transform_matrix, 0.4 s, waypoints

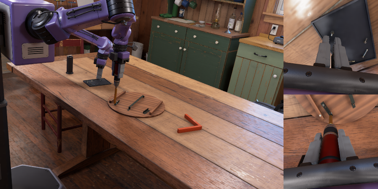R 428 -221 178, 0 0 -100, 15 -99 0, 31. L 552 132 28, -8 7 -99, -67 -75 0, 10. Base. Camera -372 -1288 639, 62 68 -38, 76 -63 12
right matrix: 0.989 0.150 0.001 0.428 0.150 -0.989 0.003 -0.221 0.001 -0.003 -1.000 0.178; gripper: 0.031
left matrix: 0.742 -0.666 -0.080 0.552 -0.662 -0.746 0.067 0.132 -0.104 0.003 -0.995 0.028; gripper: 0.010
base: 0.000 0.000 0.000

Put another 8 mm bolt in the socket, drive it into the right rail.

right matrix: 0.989 0.151 0.002 0.429 0.151 -0.989 0.003 -0.221 0.002 -0.003 -1.000 0.176; gripper: 0.000
left matrix: 0.744 -0.664 -0.076 0.552 -0.661 -0.748 0.066 0.132 -0.101 0.001 -0.995 0.029
